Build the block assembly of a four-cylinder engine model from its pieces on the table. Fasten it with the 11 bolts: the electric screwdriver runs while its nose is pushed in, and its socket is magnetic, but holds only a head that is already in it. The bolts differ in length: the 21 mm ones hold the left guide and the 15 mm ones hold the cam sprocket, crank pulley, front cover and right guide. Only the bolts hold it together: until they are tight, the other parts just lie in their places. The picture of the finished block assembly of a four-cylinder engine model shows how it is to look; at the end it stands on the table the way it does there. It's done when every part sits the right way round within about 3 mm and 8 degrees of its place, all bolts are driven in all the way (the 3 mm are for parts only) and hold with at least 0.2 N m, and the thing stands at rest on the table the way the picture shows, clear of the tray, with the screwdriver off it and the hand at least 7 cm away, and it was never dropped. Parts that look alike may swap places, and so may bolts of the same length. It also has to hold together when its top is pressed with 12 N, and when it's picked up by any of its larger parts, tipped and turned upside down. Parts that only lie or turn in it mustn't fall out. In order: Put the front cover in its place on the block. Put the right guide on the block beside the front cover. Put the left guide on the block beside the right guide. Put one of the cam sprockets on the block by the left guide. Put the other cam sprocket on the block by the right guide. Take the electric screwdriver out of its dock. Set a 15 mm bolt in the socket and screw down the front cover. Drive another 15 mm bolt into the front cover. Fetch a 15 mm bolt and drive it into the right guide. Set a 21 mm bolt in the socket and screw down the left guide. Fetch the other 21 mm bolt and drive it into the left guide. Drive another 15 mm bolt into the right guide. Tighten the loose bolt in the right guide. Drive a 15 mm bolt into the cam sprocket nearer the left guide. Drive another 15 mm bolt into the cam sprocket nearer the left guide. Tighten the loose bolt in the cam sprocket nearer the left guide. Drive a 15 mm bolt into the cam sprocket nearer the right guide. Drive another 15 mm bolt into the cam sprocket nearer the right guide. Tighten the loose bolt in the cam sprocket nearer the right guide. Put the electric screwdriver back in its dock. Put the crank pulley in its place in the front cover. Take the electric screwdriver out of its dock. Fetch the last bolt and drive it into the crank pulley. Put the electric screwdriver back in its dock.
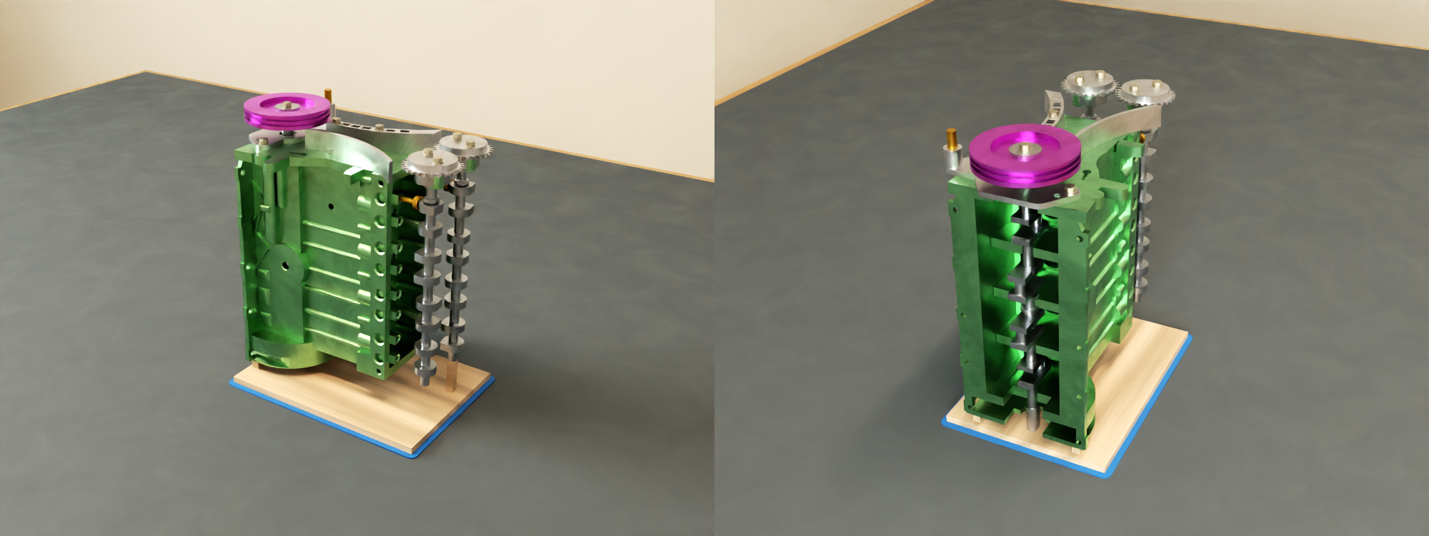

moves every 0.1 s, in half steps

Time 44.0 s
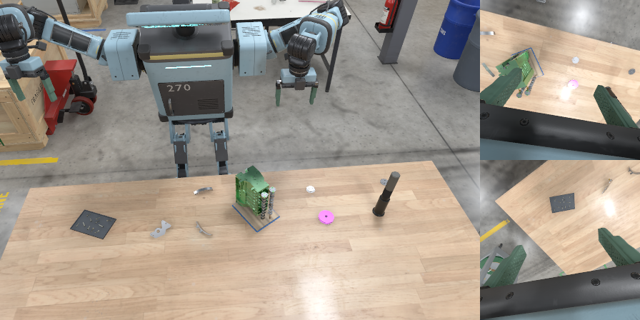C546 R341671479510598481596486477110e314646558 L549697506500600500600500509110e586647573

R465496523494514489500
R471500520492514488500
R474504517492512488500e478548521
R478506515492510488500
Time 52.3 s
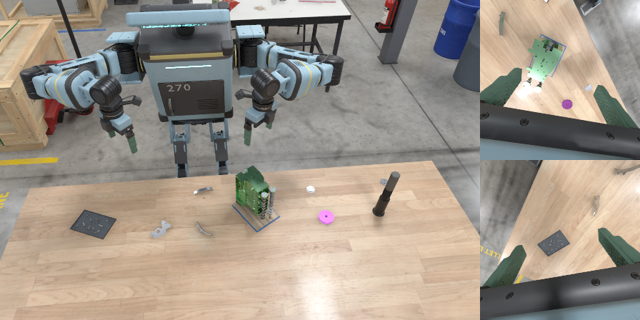C546 R401713471500600500577500436110e333672504 L516713482495600502565502576110e579676528

L494494495498498490500e488476489
L496494496498498493500
L497496497498498496500
hold
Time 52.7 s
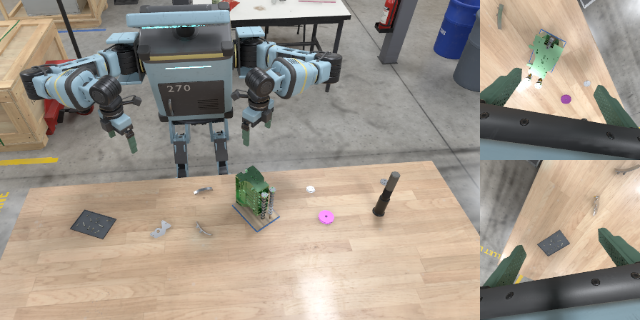C546 R401712471500600500577500436110e333672504 L515712481500600500564500577110e577673525

L500500500499500499500
L500500500
hold
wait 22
R500500500500500500460
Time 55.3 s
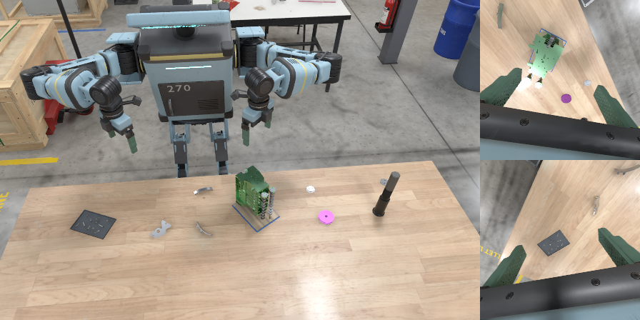C546 R401712471500600500577500436110e333672504 L515712481500600500564500577110e577672525

R503508497500500500460
R507518493500500500460
R515536484500500500467
R522552477e518514484
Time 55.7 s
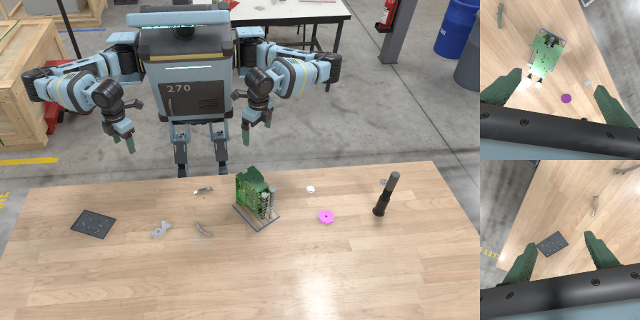C546 R402716470500600500577500436064e334674503 L515712481500600500564500577110e577672525

R529566469
R533576465
R532586462
R530584459
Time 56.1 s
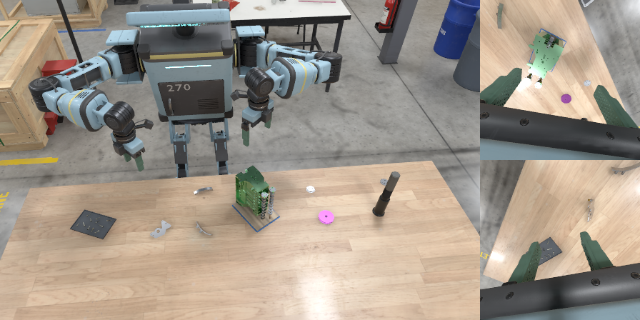C546 R408730463500600501577500436060e341680497 L515712481500600500564500577110e577672526

R531584461
R533584465
R534584463e540534477
R532582459
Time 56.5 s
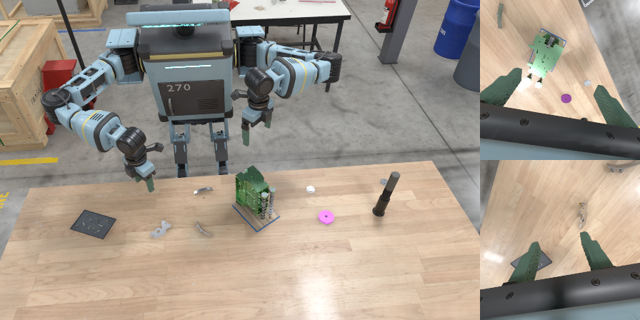C546 R416751454500600501576500436060e349689492 L515712481500600500564500577110e577672526

R532582459
R534580460
R531574466
R529566469
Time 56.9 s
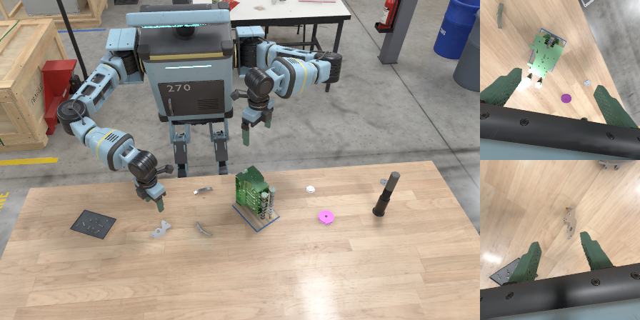C546 R423768446500600501577500436060e361698488 L515712481500600500564500577110e577672526

R522550477
R512532484
R505514491
R501506499
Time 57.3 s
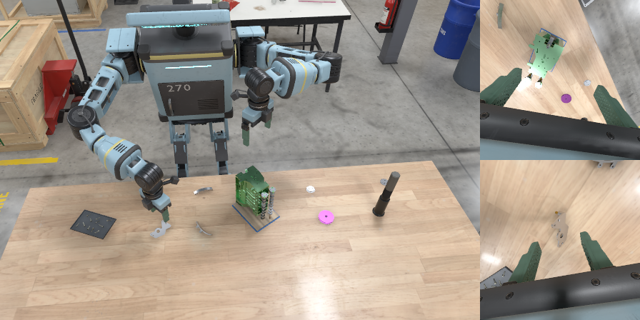C546 R426776442500600500576500436060e366702487 L515712481500600500564500577110e577672526

hold
hold
hold
hold
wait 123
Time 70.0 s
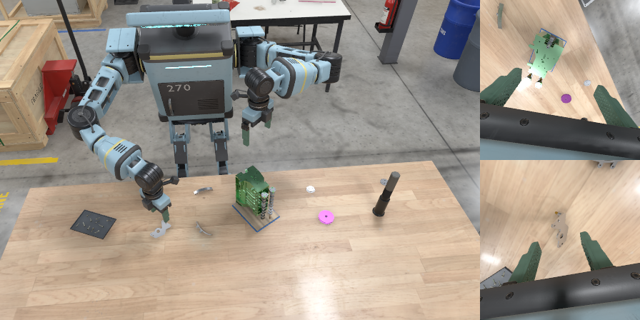C546 R426776442500600500576500436060e366702487 L515712481500600500564500577110e577672526

R500500500499500499460
R500504500498500493460
R499508501498502485467
R496516504495504470500
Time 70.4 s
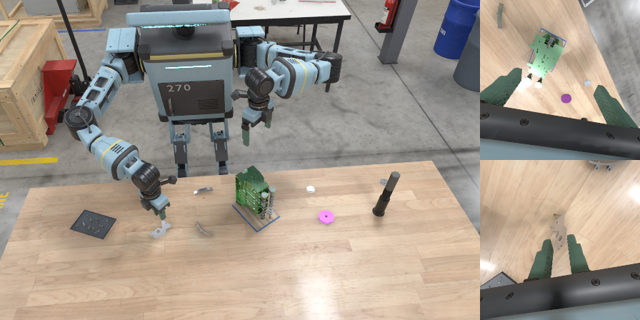C546 R426777442509600498575492435019e363703488 L515712481500600500564500577110e577672526

R492520506491506456500
R489528509489506444500
R488530510486506435500
R488532513485508431500
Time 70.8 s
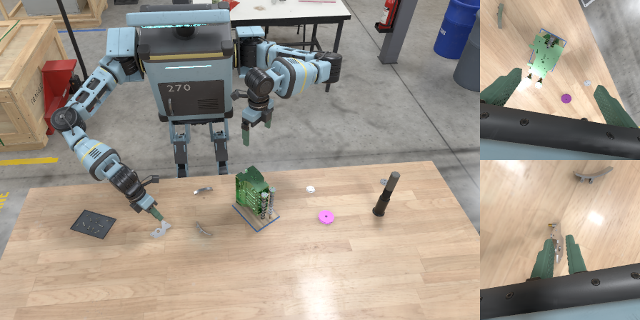C546 R424783444548587489562457434019e345712499 L515712481500600500564500577110e577672526

R488528513485508434500
R490526507488508445500
R497522500490506458500
R508518497493504472500
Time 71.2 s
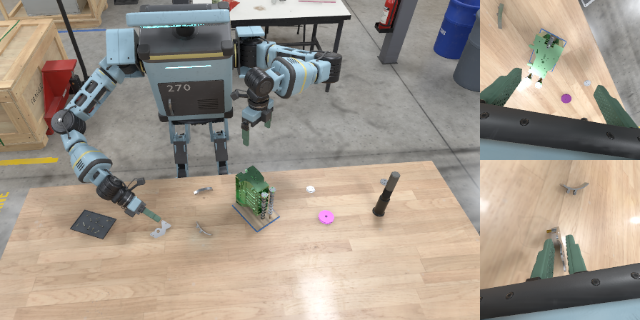C546 R423788445575562479538433436019e336725512 L515712481500600500564500577110e577672526

R517520497497502486500
R520516494
R518512495
R513508495
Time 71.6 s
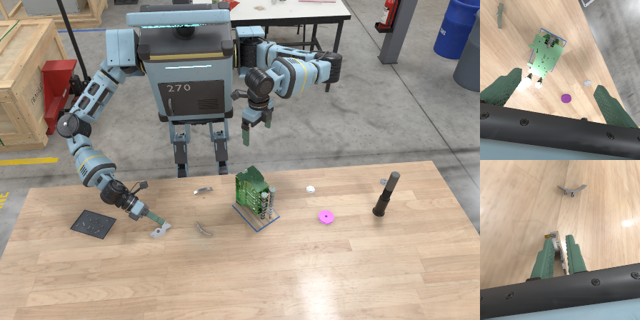C546 R426791444578559479535431436019e340730513 L515712481500600500564500577110e577672526

R508506497
hold
hold
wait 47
R500502503
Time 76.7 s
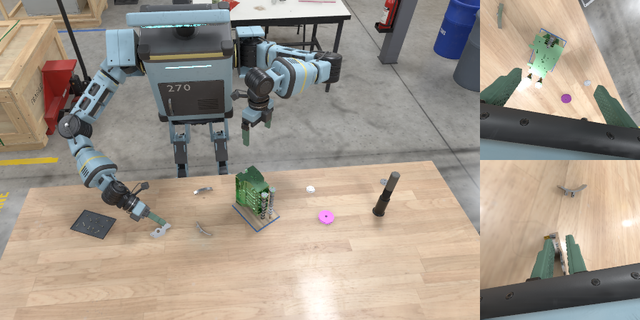C546 R427792444578559479535431436019e341731513 L515712481500600500564500577110e577672526

R502502504
R500504506
R502502504
hold
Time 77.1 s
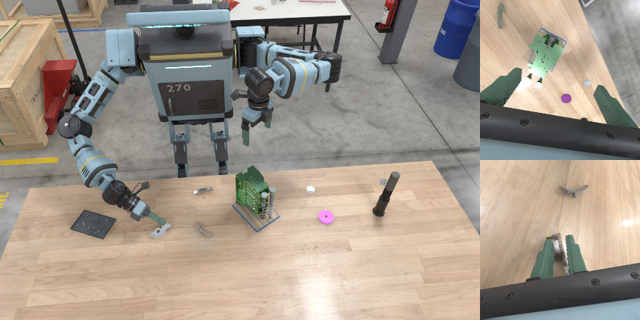C546 R427792445578559479535431436019e340731513 L515712481500600500564500577110e577672526

hold
R500500500
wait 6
R500500500500500500481
hold
hold
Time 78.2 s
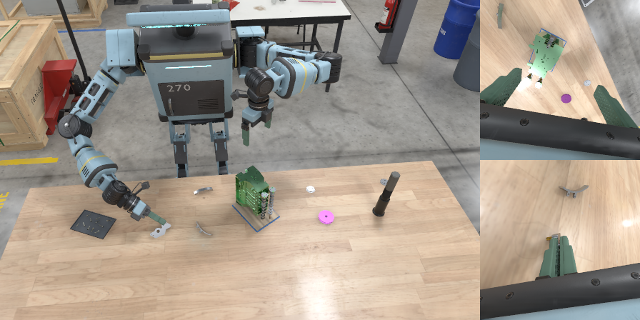C546 R427792445578559479535431436003e340731513 L515712481500600500564500577110e577672526

hold
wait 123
L500500500500500500460
R500494500 L492498500500496503460
R500486500 L482498499500488508460
